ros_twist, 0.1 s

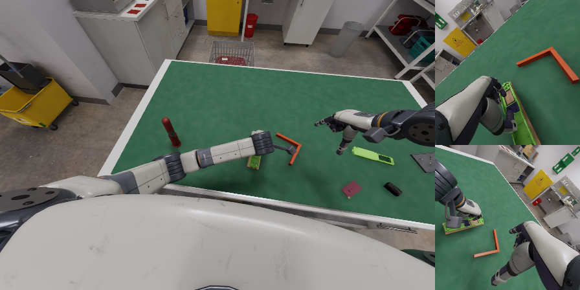R 439 -320 247, 0 0 -100, 91 43 0, 72, tips 15 -12 123, 15 106 124, 6 44 74, -10 40 66, -21 39 60. L 477 -142 52, -1 -6 -100, -98 18 0, 20, tips 17 -22 107, 17 -71 108, 6 -43 74, -10 -40 66, -21 -39 60. Base. Head 9 60. Camera 116 10 659, 49 8 -87, 15 -99 0

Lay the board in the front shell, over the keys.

right_twist: {linear: {x: 0.000, y: 0.000, z: 0.000}, angular: {x: 0.00, y: 0.00, z: -0.09}}
right_gripper: {position: 0.067}
right_thumb: {thumb_x: 0.002, thumb_y: 0.046, thumb_z: 0.009}
right_index: {index_x: -0.001, index_y: -0.051, index_z: 0.007}
right_middle: {middle_x: 0.000, middle_y: 0.000, middle_z: 0.000}
right_ring: {ring_x: 0.000, ring_y: 0.000, ring_z: 0.000}
right_little: {little_x: 0.000, little_y: 0.000, little_z: 0.000}
left_twist: {linear: {x: -0.001, y: 0.010, z: 0.010}, angular: {x: 0.00, y: 0.00, z: 0.00}}
left_gripper: {position: 0.020}
left_thumb: {thumb_x: 0.000, thumb_y: 0.000, thumb_z: 0.000}
left_index: {index_x: 0.000, index_y: 0.000, index_z: 0.000}
left_middle: {middle_x: 0.000, middle_y: 0.000, middle_z: 0.000}
left_ring: {ring_x: 0.000, ring_y: 0.000, ring_z: 0.000}
left_little: {little_x: 0.000, little_y: 0.000, little_z: 0.000}
cmd_vel: {linear: {x: 0.000, y: 0.000}, angular: {z: 0.00}}
head: {pan: 0.00, tilt: 0.00}
